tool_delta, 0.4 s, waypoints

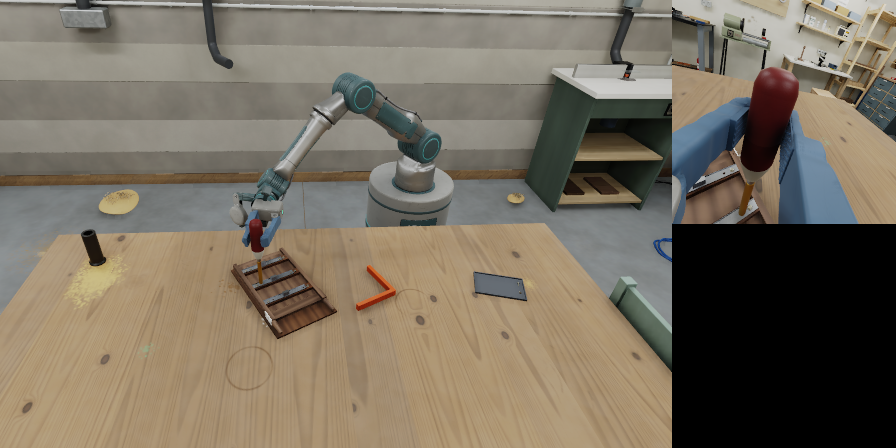R -207 702 939, -15 14 -98, -99 1 15, 32. Base. Camera 1654, 2 56 82, 100 -3 0

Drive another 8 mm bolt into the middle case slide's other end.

R500500499500500500491 B500500500
